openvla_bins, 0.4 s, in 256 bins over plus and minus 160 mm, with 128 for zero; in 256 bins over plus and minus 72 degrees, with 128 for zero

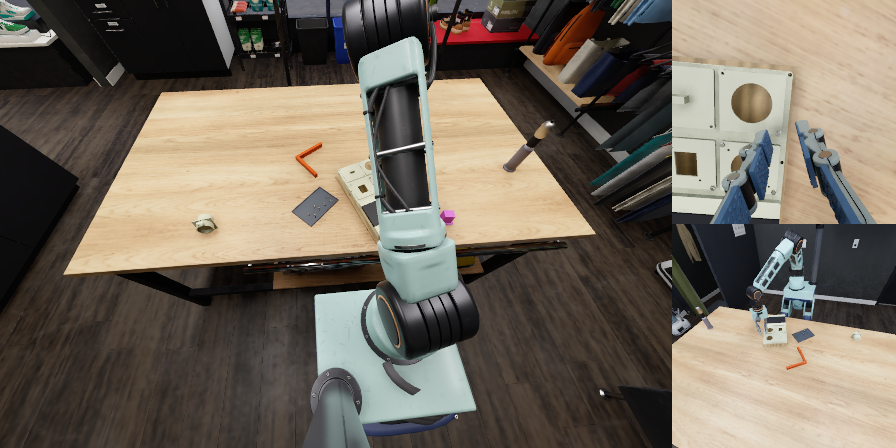R 178 -238 805, 0 50 86, 70 -61 36, 29. Base. Camera 1430, 0 -50 -87

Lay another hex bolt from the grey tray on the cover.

128 128 128 128 128 128 50 128 128 128
